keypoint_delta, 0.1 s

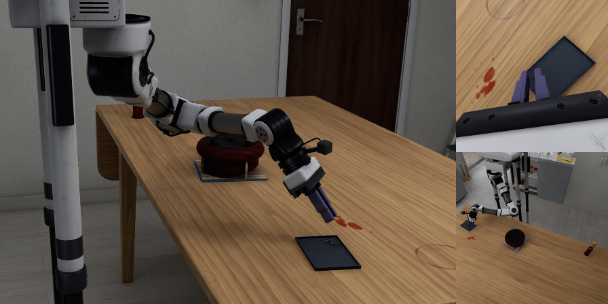R 232 521 1266, 56 79 -23, -38 0 -92, 11. Base. Camera 1347, 1 29 96, 100 -3 0

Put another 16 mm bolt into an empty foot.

R500526479512491509516491507 B500500500
